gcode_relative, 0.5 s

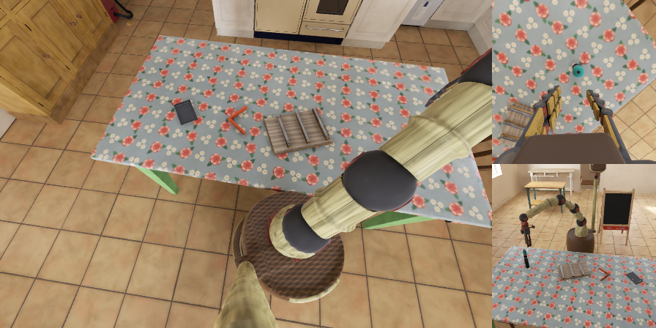R 260 -677 1059, 2 -4 -100, -95 -32 -1, 56. Base. Camera 30 165 1623, 39 -12 -91, -31 -95 0

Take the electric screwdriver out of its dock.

G91 G1 X1.4 Y-42.8 Z-13.9 A2.0 B0.9 C-20.9 S56.0
